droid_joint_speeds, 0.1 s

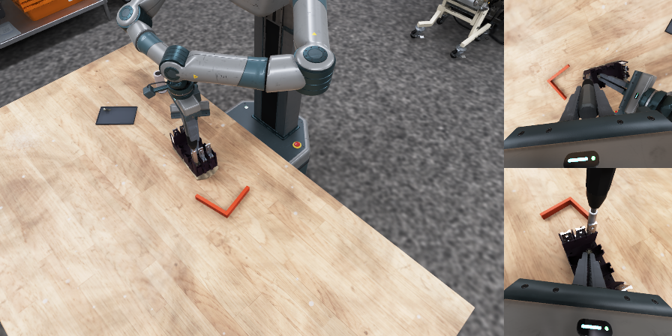R joints 61 2 -92 91 -145 59 45, 577 241 64, 38 49 -79, 79 -61 0, 5. L joints 85 48 -85 101 87 -92 -143, 611 295 227, -1 0 -100, -26 -97 0, 29. Torso joints 751. Base. Camera 1005 968 1083, -41 -42 -81, -72 70 0

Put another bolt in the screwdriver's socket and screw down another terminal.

[0.14, 0.20, 0.00, 0.51, 0.03, 0.25, 0.21, 1.00, 0.01, 0.00, 0.00, 0.01, 0.00, -0.01, 0.01, 1.00, -0.002, 0.000, 0.000, 0.00]
